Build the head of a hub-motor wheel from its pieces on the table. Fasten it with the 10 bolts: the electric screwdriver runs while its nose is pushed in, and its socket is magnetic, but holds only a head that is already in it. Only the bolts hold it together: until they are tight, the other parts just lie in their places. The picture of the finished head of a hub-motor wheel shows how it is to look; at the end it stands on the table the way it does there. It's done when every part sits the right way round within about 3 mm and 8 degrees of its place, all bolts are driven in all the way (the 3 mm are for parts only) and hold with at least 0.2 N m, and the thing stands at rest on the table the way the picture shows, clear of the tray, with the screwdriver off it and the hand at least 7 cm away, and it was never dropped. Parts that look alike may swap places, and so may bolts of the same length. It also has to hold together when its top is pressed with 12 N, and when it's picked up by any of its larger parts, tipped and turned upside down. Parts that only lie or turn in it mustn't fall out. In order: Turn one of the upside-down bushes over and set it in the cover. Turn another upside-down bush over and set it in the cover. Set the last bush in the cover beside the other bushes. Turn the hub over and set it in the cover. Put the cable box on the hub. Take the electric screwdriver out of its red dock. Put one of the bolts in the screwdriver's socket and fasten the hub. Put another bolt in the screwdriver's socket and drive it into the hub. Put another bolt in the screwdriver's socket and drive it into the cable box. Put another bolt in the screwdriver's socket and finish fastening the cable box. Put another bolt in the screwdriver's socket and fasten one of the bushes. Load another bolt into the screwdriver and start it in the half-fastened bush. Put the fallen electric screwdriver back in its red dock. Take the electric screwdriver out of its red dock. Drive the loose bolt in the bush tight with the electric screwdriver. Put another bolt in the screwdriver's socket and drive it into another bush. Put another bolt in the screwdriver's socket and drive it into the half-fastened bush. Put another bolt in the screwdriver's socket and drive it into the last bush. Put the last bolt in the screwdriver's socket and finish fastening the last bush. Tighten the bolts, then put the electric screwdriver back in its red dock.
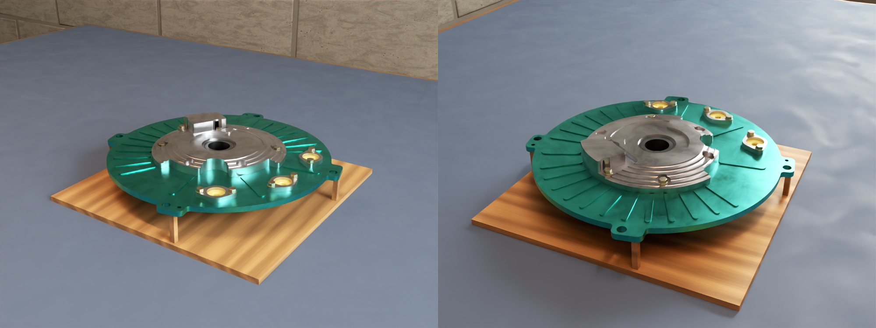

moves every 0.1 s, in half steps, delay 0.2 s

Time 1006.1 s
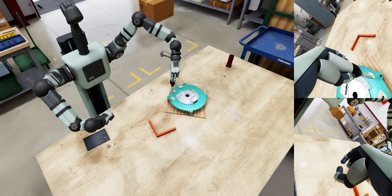C546 R425718413507597523535476590003t515528591i515551592m505536562r492534556e366640406 L526695475495600497502503600027t513481604i520441605m505442605r492464547e476619531

R459572489477476505500 Lm499513495
R463572490479480506500
R472564495484484503500
R480550498489488503500
